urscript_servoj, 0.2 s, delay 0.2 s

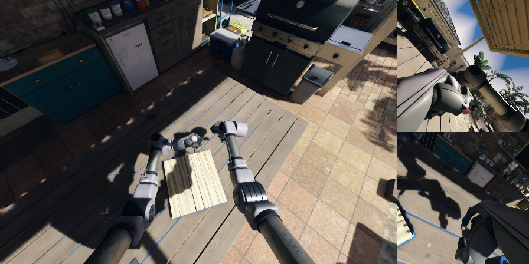R joints 38 -9 48 15 -56 -39, 658 -118 831, 0 1 -100, 80 61 0, 5, tips 15 32 108, 22 61 109, 5 44 74, -11 41 66, -27 37 59. L joints 28 -3 57 95 -85 -5, 511 -30 983, -55 -83 10, -84 54 -8, 0, tips 35 -63 103, 21 -37 69, 5 -36 68, -11 -33 63, -26 -33 57. Torso joints 602. Base. Head 0 60. Camera 227 0 1619, 50 0 -87, 0 -100 0
servoj([0.6717, -0.1516, 0.8340, 0.2680, -0.9755, -0.6792]) # right
rq_move(241) # right
set_thumb([0.015, 0.032, 0.108]) # right
set_index([0.022, 0.061, 0.109]) # right
set_middle([0.005, 0.044, 0.074]) # right
set_ring([-0.011, 0.041, 0.066]) # right
set_little([-0.027, 0.037, 0.059]) # right
servoj([0.4928, -0.0530, 1.0000, 1.6601, -1.4829, -0.0921]) # left
rq_move(255) # left
set_thumb([0.035, -0.063, 0.103]) # left
set_index([0.021, -0.037, 0.069]) # left
set_middle([0.005, -0.036, 0.068]) # left
set_ring([-0.011, -0.033, 0.063]) # left
set_little([-0.026, -0.033, 0.057]) # left
set_torso([0.602])
set_base([0.000, 0.000, 0.0000])
set_head([-0.0015, 1.0478])

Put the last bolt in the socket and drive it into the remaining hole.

servoj([0.6730, -0.1515, 0.8320, 0.2684, -0.9747, -0.6796]) # right
set_index([0.022, 0.060, 0.109]) # right
set_middle([0.005, 0.044, 0.073]) # right
servoj([0.5008, -0.0527, 0.9832, 1.6576, -1.4837, -0.1042]) # left
set_thumb([0.034, -0.065, 0.102]) # left
set_index([0.018, -0.045, 0.057]) # left
set_middle([0.010, -0.043, 0.058]) # left
set_ring([-0.008, -0.045, 0.055]) # left
set_little([-0.025, -0.042, 0.049]) # left
